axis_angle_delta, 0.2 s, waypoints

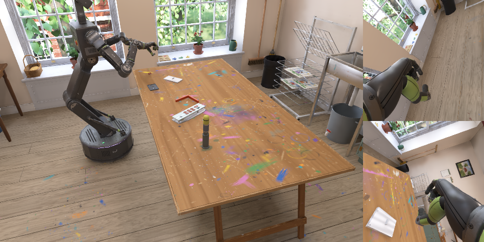R 554 -207 248, 59 -36 -72, 78 46 42, 28, tips 16 17 107, 16 77 108, 6 43 75, -10 40 66, -22 39 60. L 500 280 123, 0 0 -100, -89 -46 0, 17, tips 17 -24 106, 17 -69 107, 7 -44 74, -10 -40 66, -21 -39 60. Base. Camera -382 -2255 980, 41 73 -55, 86 -51 -3

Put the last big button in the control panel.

right position: -1.4 3.2 -5.2; rotation: 0.78 0.59 -0.22 18.4; gripper: 2.8; thumb: 0.0 0.0 0.0; index: 0.0 0.0 0.0; middle: 0.0 0.0 0.0; little: 0.0 0.0 0.0
left position: 0.0 0.0 0.0; gripper: 1.7; thumb: 0.0 0.0 0.0; index: 0.0 0.0 0.0; middle: 0.0 0.0 -0.1; ring: 0.0 0.0 0.0; little: 0.0 0.0 0.0
